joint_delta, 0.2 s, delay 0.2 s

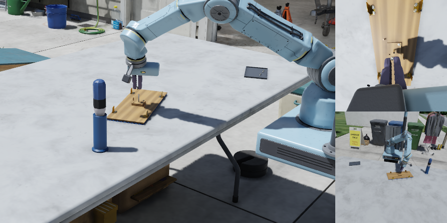R joints -45 56 -36 77 1 60 54, 643 232 83, 15 -23 -96, -84 -55 0, 6. Torso joints 460. Base. Camera -459 1574 680, 54 -75 -37, -80 -60 4

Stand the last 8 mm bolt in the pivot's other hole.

R480552483472499486549494 B500500500
